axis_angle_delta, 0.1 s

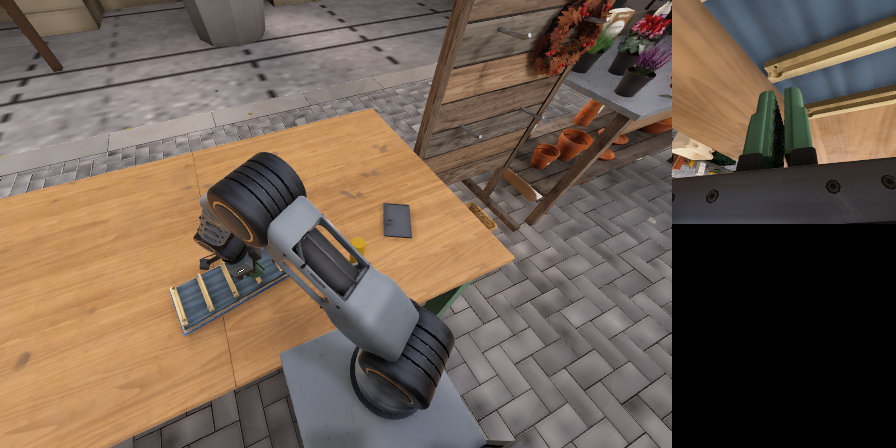R 438 204 66, -12 -27 -95, 99 -10 -10, 6. Base. Camera 9 138 774, 56 -23 -79, -38 -92 0

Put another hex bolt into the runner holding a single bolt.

position: -0.7 2.3 -1.0; rotation: -0.48 -0.62 0.62 7.3; gripper: 0.0
